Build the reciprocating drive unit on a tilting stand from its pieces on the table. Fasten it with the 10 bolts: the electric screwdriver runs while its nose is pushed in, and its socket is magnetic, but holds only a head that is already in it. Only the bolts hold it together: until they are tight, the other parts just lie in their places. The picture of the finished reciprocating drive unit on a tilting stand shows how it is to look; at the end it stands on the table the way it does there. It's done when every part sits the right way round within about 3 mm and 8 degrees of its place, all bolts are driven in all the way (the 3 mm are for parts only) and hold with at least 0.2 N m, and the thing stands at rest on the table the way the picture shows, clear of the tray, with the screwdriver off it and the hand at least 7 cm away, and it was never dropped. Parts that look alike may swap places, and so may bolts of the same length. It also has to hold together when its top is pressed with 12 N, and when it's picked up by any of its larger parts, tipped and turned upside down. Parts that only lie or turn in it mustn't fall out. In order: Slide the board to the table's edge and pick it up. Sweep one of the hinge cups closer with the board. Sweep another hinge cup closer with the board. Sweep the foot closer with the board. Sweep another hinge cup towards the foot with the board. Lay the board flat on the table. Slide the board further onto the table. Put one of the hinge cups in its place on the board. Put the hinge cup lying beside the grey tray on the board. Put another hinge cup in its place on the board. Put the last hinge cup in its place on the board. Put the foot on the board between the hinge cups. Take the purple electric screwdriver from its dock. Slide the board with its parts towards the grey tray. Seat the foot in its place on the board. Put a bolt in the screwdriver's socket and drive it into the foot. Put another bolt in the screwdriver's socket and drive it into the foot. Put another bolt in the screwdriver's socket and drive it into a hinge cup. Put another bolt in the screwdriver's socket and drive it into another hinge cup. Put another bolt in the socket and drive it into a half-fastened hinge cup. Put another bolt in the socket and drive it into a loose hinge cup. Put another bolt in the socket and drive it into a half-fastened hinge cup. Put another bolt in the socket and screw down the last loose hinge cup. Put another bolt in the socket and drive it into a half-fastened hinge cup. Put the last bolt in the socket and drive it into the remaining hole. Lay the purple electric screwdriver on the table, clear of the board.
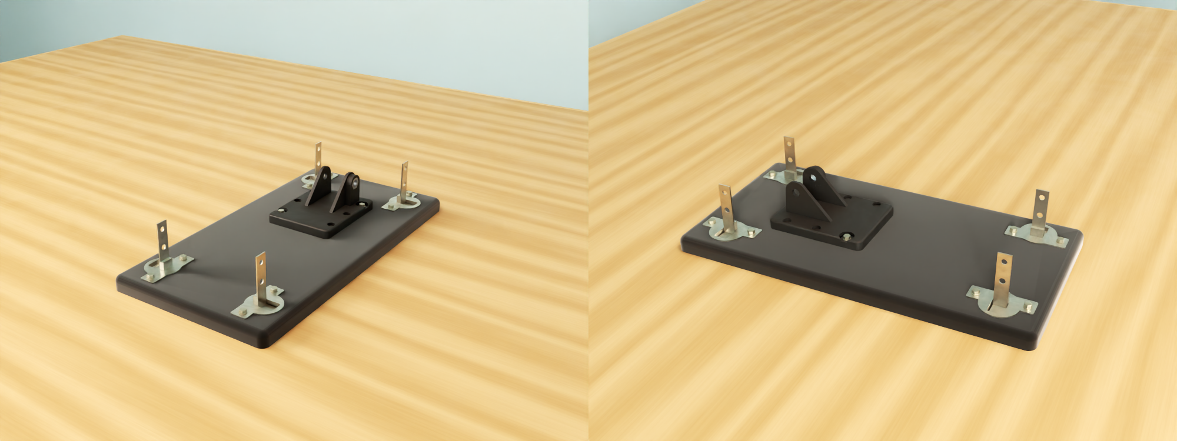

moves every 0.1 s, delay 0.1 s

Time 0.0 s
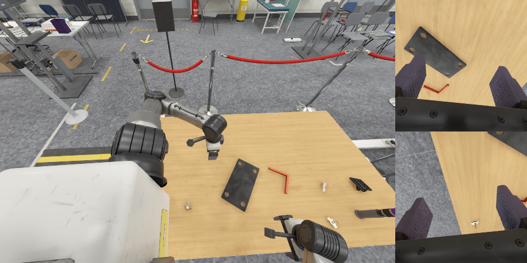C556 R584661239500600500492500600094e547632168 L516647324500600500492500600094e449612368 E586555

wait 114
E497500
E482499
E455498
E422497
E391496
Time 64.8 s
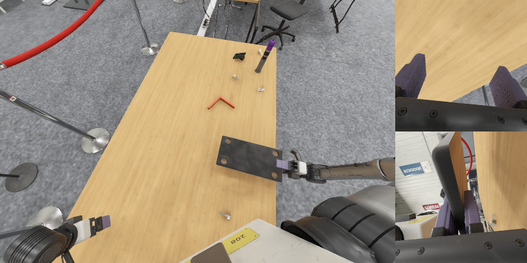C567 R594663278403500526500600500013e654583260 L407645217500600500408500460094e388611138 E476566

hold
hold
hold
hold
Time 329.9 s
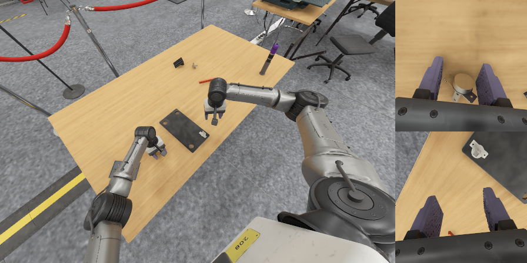C562 R522643347500600500400500490060e600596326 L448683309519595475420500440050e431621242 E464562

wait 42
L499499499500503500500
L497499497500506500500
L496499496499507500500
L496500497499508500500
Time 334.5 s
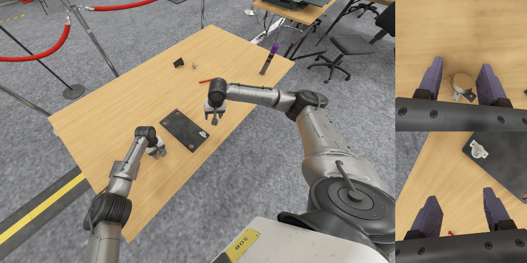C562 R522643348500600500400500490060e600596326 L447682308518595474417500445050e431620242 E464562

L498500498
L499500499500502501500
hold
L500500500500500500500
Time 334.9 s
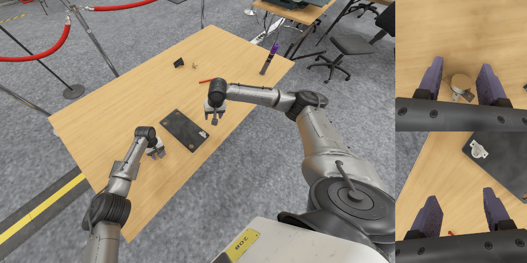C562 R522643347500600500400500490060e600596326 L447682307516595472414500450050e431620242 E464562

hold
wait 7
L499500500500502500500
L498500499500505500500
L497500498500505500500
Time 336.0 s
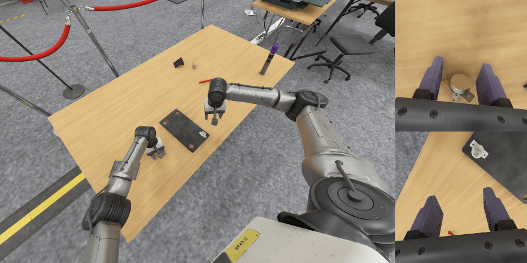C562 R522643347500600500400500490060e600596326 L446682307515595472412500452050e431620242 E464562

hold
hold
hold
hold
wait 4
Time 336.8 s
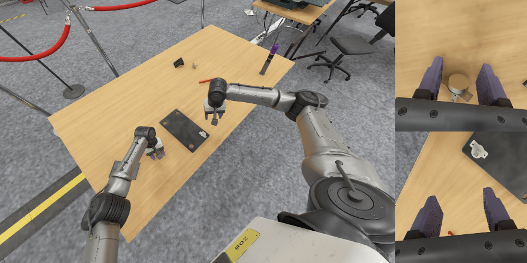C562 R522643347500600500400500490060e600596326 L446682307514595471411500455050e430620242 E464562

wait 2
L500500500500500500460
L500500500500500500460
L500500500500500500460
hold
L500500500500500500460
L500500500500500500463
hold
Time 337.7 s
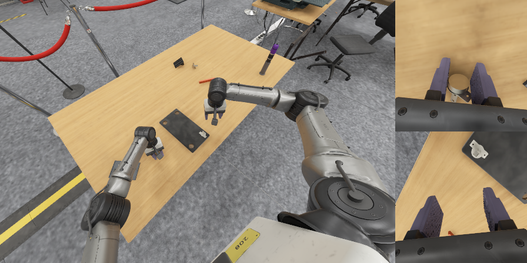C562 R522643347500600500400500490060e600596326 L446682307514595471411500455029e430620242 E464562

hold
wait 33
R499499500500498501462 L500499500
R497498498500495502500 L500497500
R493495496499490504500e501495501 L500492500
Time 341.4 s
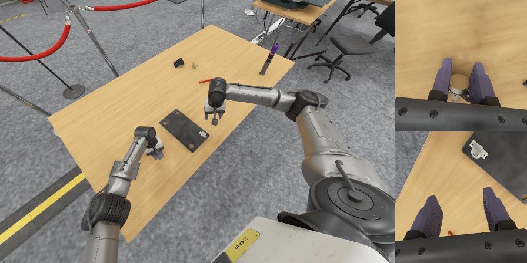C562 R522643347499600500401499488060e601596326 L446682307514595471411500455028e430620242 E464562

R489492493498484508500 L500487500
R486490491499479511500 L501481500502501500500
R485489489499475513500 L503477500504503500500
R484488487500473514500 L503475501509506501500e481495491
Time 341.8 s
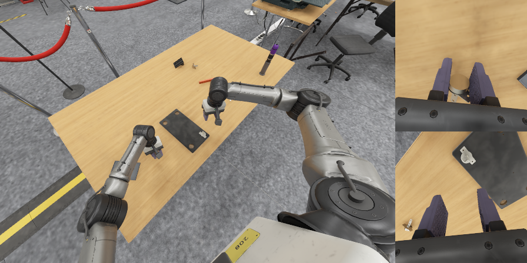C562 R517640345489599498406489467041e601595326 L446677307514595473411500455028e428619240 E464562

R483487487501473515500 L504476503514510501500
R482487487502473515500 L505478504518514502500
R482486487504474516500 L507479504522517503500
R482486487505474516500 L508480505524518504500
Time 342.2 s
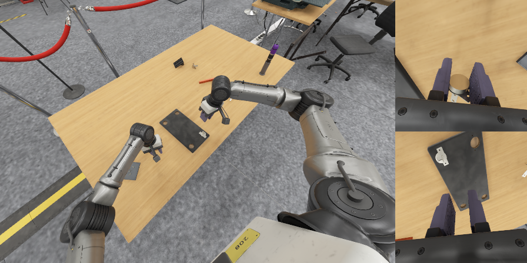C562 R509634339468594490436470429022e603595325 L448666308508600494404506473028e417618233 E464562

R483486488506475516500 L507481505524518506500
R482486488508475517500 L507480506524518508500
R483486489509476518500 L508479506523518510500
R483486488510477518500 L509478506523517511500
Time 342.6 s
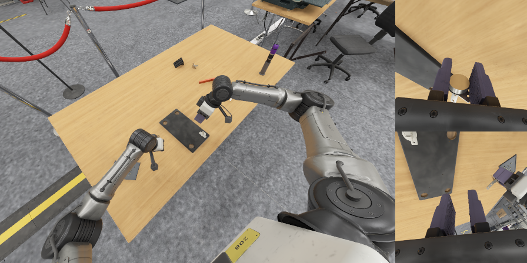C562 R502628334452586485470467410022e604596325 L451658310502597525400502498028e411618227 E464562

R483486488511478518500 L509478506523516513500
R483486487512478519500 L508478505522516515500
R483486488513479520500 L507478504521515516500
R483485488514480520500 L506477504521513518500e492495495
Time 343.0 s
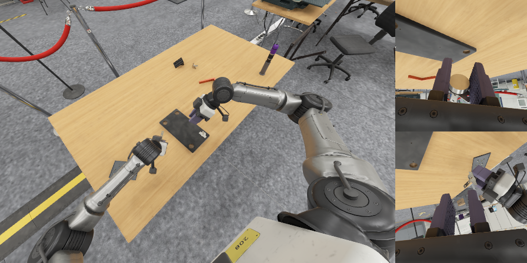C562 R493621328434572478514483402022e604599324 L455648312494580559406476523028e406616222 E464562

R484485488515482520500e498505499 L507477505522512519500
R485487489515484519500 L507477505521511520500
R485490489514486517500 L508476503520510521500
R483495489511489513500 L508477503519508521500
